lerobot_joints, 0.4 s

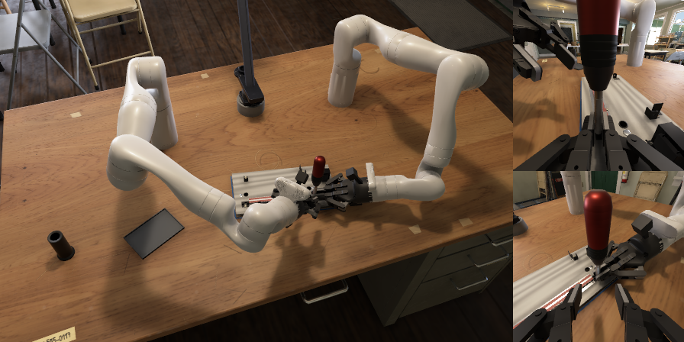R joints -12 80 -70 62 16 77 97, 514 -9 119, -52 63 -58, 77 64 0, 48. L joints -13 75 -18 84 -50 74 152, 470 66 46, -36 -91 -23, -93 36 0, 9. Camera 1155 -357 1109, -60 20 -77, 31 95 0
{"right_j1.pos": -12.2, "right_j2.pos": 80.3, "right_j3.pos": -69.9, "right_j4.pos": 62.4, "right_j5.pos": 15.8, "right_j6.pos": 77.1, "right_j7.pos": 96.9, "right_grip.pos": 56, "left_j1.pos": -12.7, "left_j2.pos": 75.3, "left_j3.pos": -18.3, "left_j4.pos": 84.3, "left_j5.pos": -50.4, "left_j6.pos": 74.3, "left_j7.pos": 151.9, "left_grip.pos": 11}

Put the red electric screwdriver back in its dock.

{"right_j1.pos": -8.2, "right_j2.pos": 67.6, "right_j3.pos": -65.4, "right_j4.pos": 67.7, "right_j5.pos": 21.7, "right_j6.pos": 73.5, "right_j7.pos": 88.7, "right_grip.pos": 61, "left_j1.pos": -12.8, "left_j2.pos": 75.2, "left_j3.pos": -18.2, "left_j4.pos": 84.3, "left_j5.pos": -50.3, "left_j6.pos": 74.3, "left_j7.pos": 151.8, "left_grip.pos": 0}
